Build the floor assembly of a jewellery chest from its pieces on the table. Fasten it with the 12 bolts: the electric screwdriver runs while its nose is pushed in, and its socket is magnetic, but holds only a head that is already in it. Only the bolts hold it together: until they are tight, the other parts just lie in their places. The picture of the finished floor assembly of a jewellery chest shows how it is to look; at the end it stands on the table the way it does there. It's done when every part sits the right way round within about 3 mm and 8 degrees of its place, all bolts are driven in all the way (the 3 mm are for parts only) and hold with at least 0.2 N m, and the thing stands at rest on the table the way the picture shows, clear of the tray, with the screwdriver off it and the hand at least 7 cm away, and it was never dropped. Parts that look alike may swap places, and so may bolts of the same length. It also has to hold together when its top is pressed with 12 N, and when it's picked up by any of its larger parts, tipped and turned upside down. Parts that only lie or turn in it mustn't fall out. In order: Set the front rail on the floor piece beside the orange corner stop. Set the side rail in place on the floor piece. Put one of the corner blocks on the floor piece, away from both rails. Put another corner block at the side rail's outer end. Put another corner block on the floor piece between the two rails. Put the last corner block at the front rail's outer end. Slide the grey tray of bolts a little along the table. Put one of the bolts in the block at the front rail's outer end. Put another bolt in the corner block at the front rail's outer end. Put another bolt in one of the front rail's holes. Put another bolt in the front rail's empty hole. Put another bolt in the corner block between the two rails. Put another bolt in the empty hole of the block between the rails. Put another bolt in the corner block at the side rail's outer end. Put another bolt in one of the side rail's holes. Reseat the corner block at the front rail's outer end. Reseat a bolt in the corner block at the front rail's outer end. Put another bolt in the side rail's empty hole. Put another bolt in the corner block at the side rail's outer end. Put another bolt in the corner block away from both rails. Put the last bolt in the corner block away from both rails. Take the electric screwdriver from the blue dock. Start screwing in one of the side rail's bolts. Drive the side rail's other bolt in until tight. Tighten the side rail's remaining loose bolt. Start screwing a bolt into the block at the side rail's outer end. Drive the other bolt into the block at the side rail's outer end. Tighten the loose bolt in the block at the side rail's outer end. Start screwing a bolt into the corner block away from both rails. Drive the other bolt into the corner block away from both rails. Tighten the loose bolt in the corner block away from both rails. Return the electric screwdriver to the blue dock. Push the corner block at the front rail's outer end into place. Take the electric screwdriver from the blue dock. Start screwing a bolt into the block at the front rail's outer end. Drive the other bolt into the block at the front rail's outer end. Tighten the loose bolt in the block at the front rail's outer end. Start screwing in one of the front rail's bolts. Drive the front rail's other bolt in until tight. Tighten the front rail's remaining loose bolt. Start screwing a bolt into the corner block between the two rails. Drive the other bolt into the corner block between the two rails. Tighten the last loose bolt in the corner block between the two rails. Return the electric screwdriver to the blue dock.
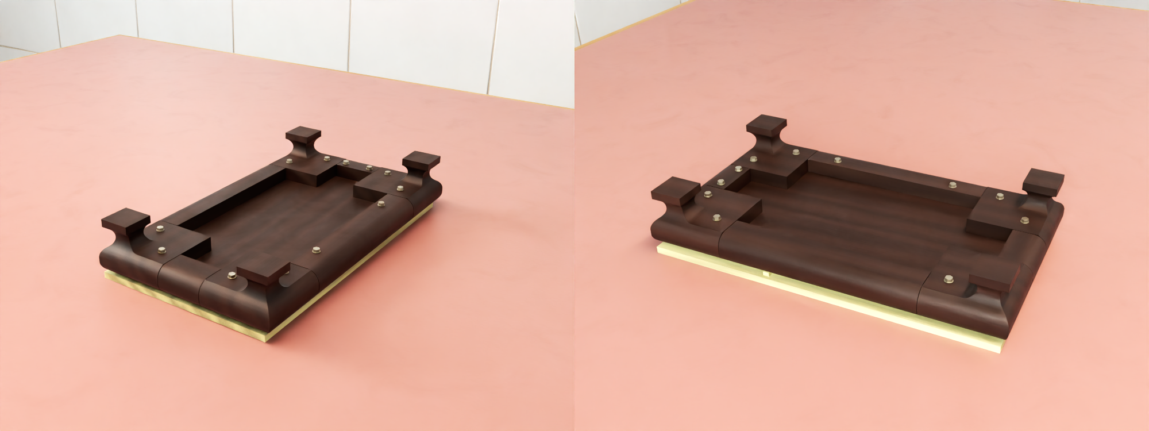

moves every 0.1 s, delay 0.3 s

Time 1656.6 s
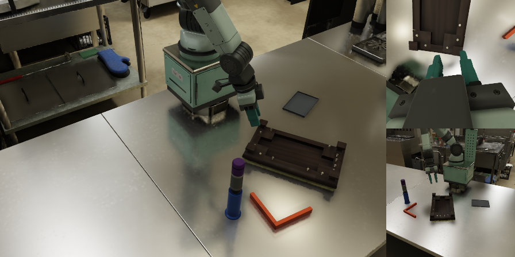C540 R547672462530596498476505403045e485554491

R484483454502516508506
R483485455502516508500
R483486454503516508500e508510486
R483488455503516507500
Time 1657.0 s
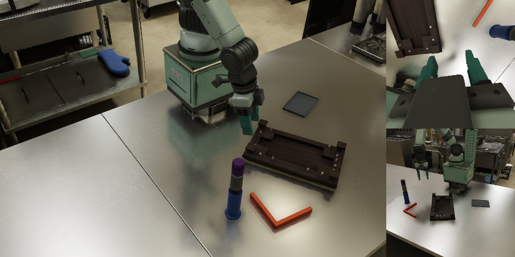C540 R540664442518598494453503412061e487553491

R484492457503516507500
R486495461503514506500
R488499467503511505504
R491502477502508503500
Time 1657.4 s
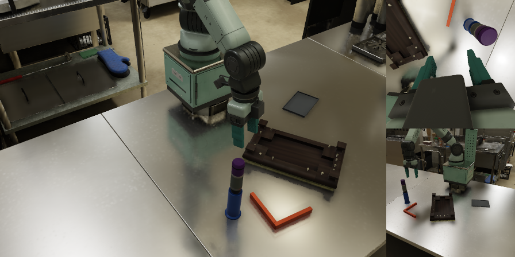C540 R533659423506600496432501426061e492559484

R496503487501505502500
R499502494500502501497
hold
hold
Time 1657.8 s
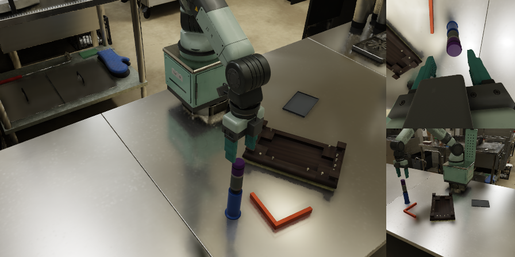C540 R530659412501600500424500435065e495565477

hold
hold
hold
hold
hold
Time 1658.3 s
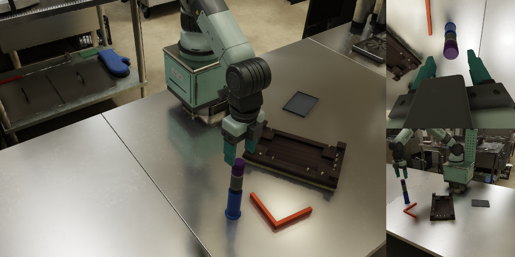C540 R530659412500600499423500436062e495565477

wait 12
R500502500
R500505500500500500503
R500511500500500500503
R500515500500500500495
R500519500
R500522500500500500490
